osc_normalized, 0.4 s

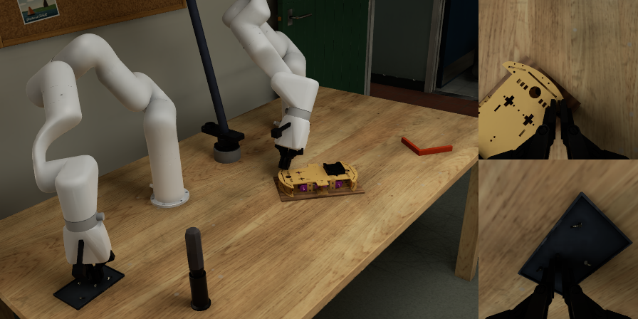R 240 -722 33, -2 2 -100, -71 -71 0, 10. L 287 -15 74, 1 -49 -87, -100 -1 -1, 6. Camera 1227 -1187 815, -63 64 -44, 73 68 -6

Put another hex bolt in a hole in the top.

[-0.001, 0.002, -0.038, 0.000, 0.000, 0.000, 0.78, 0.000, 0.000, 0.000, 0.000, 0.000, 0.000, 1.00]
